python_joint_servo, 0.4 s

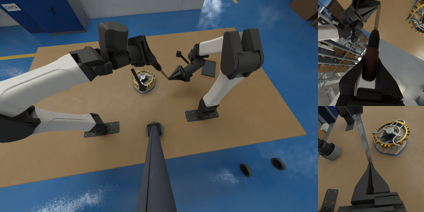R joints 1 6 128 61 37 79, 276 -132 108, -18 80 -57, 98 14 -11, 1. L joints 59 -19 115 17 102 34, 276 -32 260, 65 -66 -38, 50 75 -44, 34. Camera -103 -9 621, 38 -6 -92, -15 -99 0
right.servo_j([0.024, 0.104, 2.231, 1.072, 0.638, 1.372])
right.gripper.move(0.001)
left.servo_j([1.025, -0.330, 2.001, 0.302, 1.783, 0.588])
left.gripper.move(0.034)

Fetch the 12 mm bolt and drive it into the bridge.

right.servo_j([0.025, 0.101, 2.231, 1.070, 0.655, 1.370])
right.gripper.move(0.000)
left.servo_j([1.026, -0.324, 2.001, 0.300, 1.781, 0.587])
left.gripper.move(0.024)
